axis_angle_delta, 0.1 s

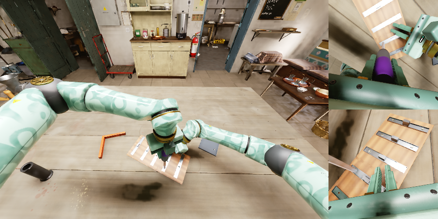R 435 7 784, -22 67 -71, 95 32 1, 10. L 360 5 931, 0 0 -100, 43 -90 0, 33. Base. Camera 164 2 1339, 73 2 -68, 3 -100 0

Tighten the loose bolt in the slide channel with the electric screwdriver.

right position: -0.1 0.0 -0.5; rotation: -0.88 0.48 -0.02 0.5; gripper: 1.0
left position: 0.1 0.0 1.7; rotation: -0.84 0.53 -0.09 0.3; gripper: 2.3
base: 0.0 0.0 0.0
